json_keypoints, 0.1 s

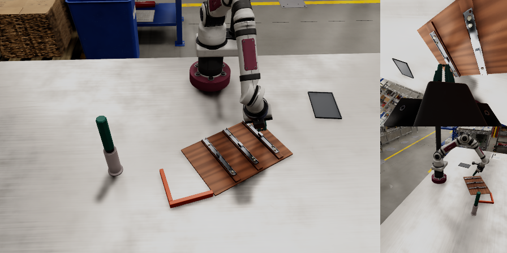R 358 142 830, -35 31 -88, -10 -95 -30, 6. Camera 1082 -115 1591, -70 2 -72, 3 100 0
{"arm": {"points": [400.3, 104.8, 935.6, 359.1, 154.7, 833.7, 356.4, 129.8, 826.0]}}

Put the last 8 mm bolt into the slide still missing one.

{"arm": {"points": [427.9, 79.6, 945.3, 397.8, 113.3, 833.7, 398.3, 93.6, 829.4]}}
